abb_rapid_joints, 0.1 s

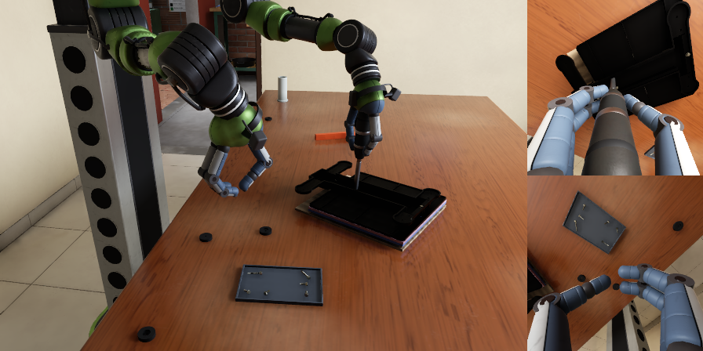R joints 41 -8 104 37 -94 93, 371 -392 172, -2 -5 -100, -65 -76 5, 9, tips 0 -14 130, 12 13 131, -12 13 131. L joints -27 18 67 22 -52 144, 556 -54 143, -2 3 -100, 57 -82 -3, 20, tips 0 18 144, 12 -18 146, -12 -21 146. Torso joints 798. Base. Camera 600 -1011 511, -25 87 -42, 96 27 -2
T_ROB_R: MoveAbsJ [40.7,-8.0,103.5,37.5,-94.0,92.6], vmax, fine, tool0;
T_ROB_R: g_MoveTo 9.4;
T_ROB_R: Set_thumb [0.0,-13.9,129.7];
T_ROB_R: Set_index [11.5,12.6,130.7];
T_ROB_R: Set_middle [-11.5,12.6,130.7];
T_ROB_L: MoveAbsJ [-26.9,18.3,66.7,21.6,-52.0,143.5], vmax, fine, tool0;
T_ROB_L: g_MoveTo 20.1;
T_ROB_L: Set_thumb [0.0,18.0,144.2];
T_ROB_L: Set_index [11.5,-17.8,145.8];
T_ROB_L: Set_middle [-11.5,-20.7,146.3];
Set_torso [797.8];
Set_base [0.0,0.0,0.0];

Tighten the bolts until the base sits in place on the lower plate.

T_ROB_R: MoveAbsJ [40.6,-7.9,103.4,37.5,-94.1,92.6], vmax, fine, tool0;
T_ROB_R: g_MoveTo 9.5;
T_ROB_R: Set_thumb [0.0,-13.3,129.6];
T_ROB_R: Set_index [11.5,12.1,130.6];
T_ROB_R: Set_middle [-11.5,12.1,130.6];
T_ROB_L: MoveAbsJ [-26.8,18.1,66.2,22.6,-50.6,142.3], vmax, fine, tool0;
T_ROB_L: g_MoveTo 5.2;
T_ROB_L: Set_thumb [0.0,-11.6,127.4];
T_ROB_L: Set_index [11.5,7.5,134.8];
T_ROB_L: Set_middle [-11.5,8.0,133.8];
Set_base [0.0,-0.1,0.0];
